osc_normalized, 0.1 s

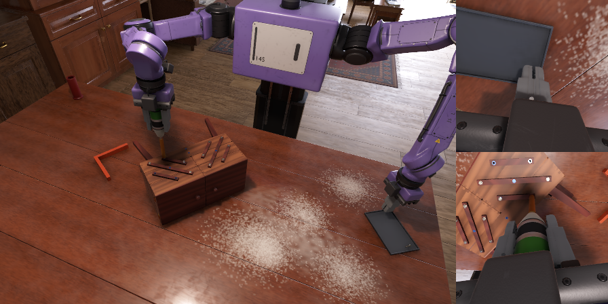R 551 -220 286, 1 0 -100, 26 -96 1, 37. L 368 473 47, 2 -2 -100, -84 -55 0, 2. Base. Camera 1066 182 785, -68 -25 -69, -38 93 3

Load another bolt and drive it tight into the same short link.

[0.000, 0.000, -0.007, 0.000, 0.000, 0.000, 0.42, 0.010, -0.052, 0.038, -0.047, 0.023, 0.086, 1.00, 0.000, 0.000, 0.000]
